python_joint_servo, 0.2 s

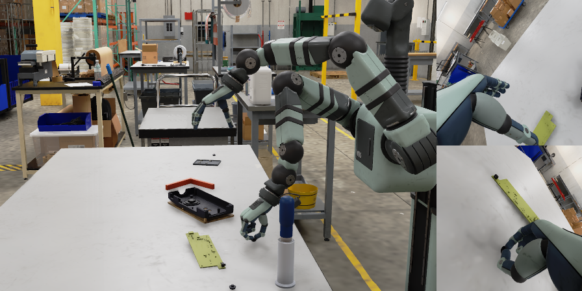R joints 119 -12 46 107 41 22 11, 455 53 8, 0 0 -100, 97 25 0, 0, tips 15 32 90, 16 46 91, 5 37 56, -9 34 50. L joints 149 -9 46 73 49 -34 -5, 562 -19 327, 0 0 -100, -100 0 0, 81, tips 13 10 103, 18 -89 104, 3 -89 105, -11 -90 102. Torso joints 630. Base. Camera 638 1429 589, -6 -97 -22, -100 6 -1
right.servo_j([2.082, -0.216, 0.798, 1.869, 0.723, 0.376, 0.186])
right.gripper.move(0.000)
right.move_thumb(0.015, 0.032, 0.090)
right.move_index(0.016, 0.046, 0.091)
right.move_middle(0.005, 0.037, 0.056)
right.move_ring(-0.009, 0.034, 0.050)
left.servo_j([2.605, -0.152, 0.796, 1.267, 0.852, -0.597, -0.082])
left.gripper.move(0.081)
left.move_thumb(0.013, 0.010, 0.103)
left.move_index(0.018, -0.089, 0.104)
left.move_middle(0.003, -0.089, 0.105)
left.move_ring(-0.011, -0.090, 0.102)
torso.move(0.630)
base.move(0.000, 0.000, 0.000)

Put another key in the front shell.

right.servo_j([2.115, -0.203, 0.817, 1.887, 0.732, 0.354, 0.191])
right.move_thumb(0.015, 0.037, 0.087)
right.move_index(0.016, 0.041, 0.088)
right.move_middle(0.005, 0.037, 0.054)
right.move_ring(-0.009, 0.035, 0.049)
